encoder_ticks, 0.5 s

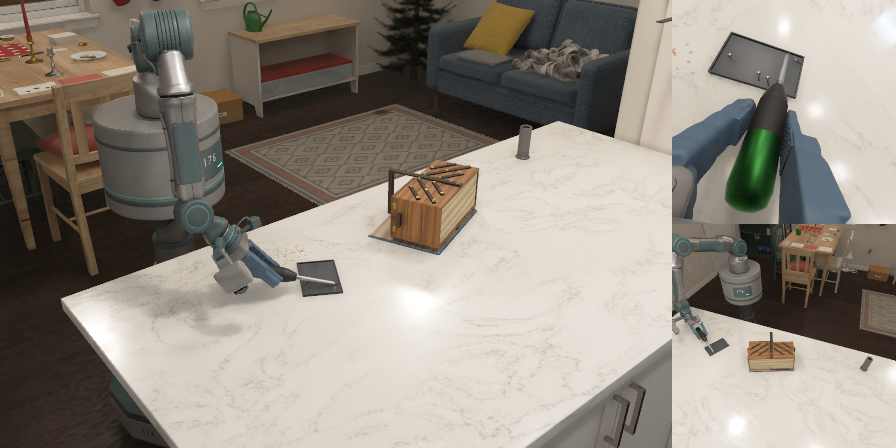R joints 52 68 97 82 42 23, 504 -333 807, 58 33 -74, 49 -87 0, 36. Torso joints 305. Base. Camera 1124 -1556 1674, -31 83 -47, 94 35 -1
2635,2823,3150,2983,2521,2305,36,305,0,0,2048

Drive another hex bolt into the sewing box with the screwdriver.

2634,2819,3149,2977,2517,2314,0,305,0,0,2048
